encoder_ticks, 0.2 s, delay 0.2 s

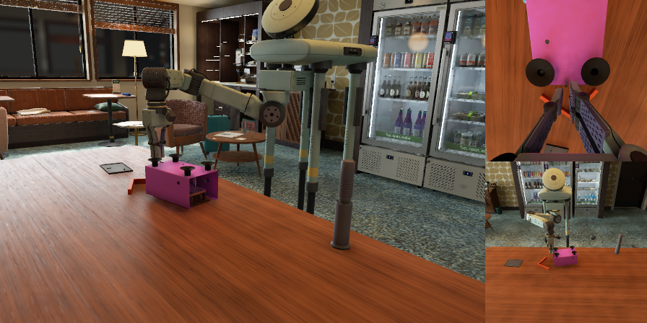R joints 46 109 -88 91 -70 91 -55, 762 25 135, 0 3 -100, 98 19 0, 10. Torso joints 580. Base. Camera 1324 1181 419, -61 -76 -24, -78 62 2
2566,3287,1052,3080,1257,3082,1420,10,580,0,0,2048

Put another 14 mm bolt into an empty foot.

2629,3192,1107,3025,1339,3067,1320,10,580,0,0,2048
